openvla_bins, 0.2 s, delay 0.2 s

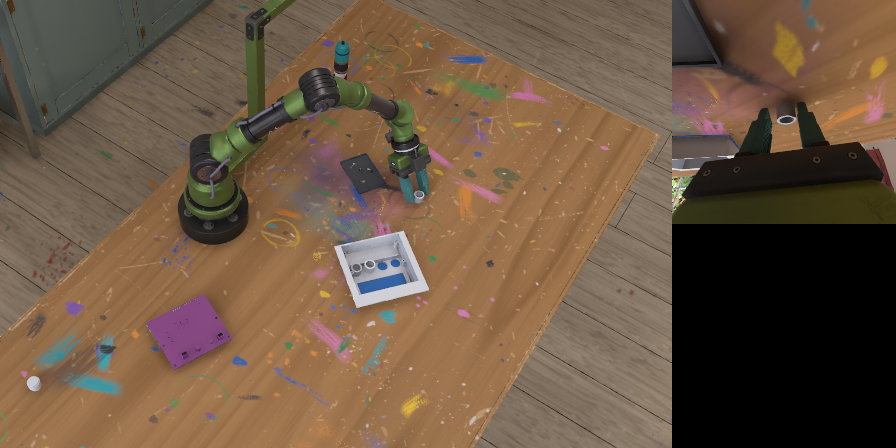R 204 -78 2091, 24 85 47, 81 -45 39, 37. Camera 1657, 6 -58 -81

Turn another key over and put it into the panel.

128 128 127 145 89 110 101
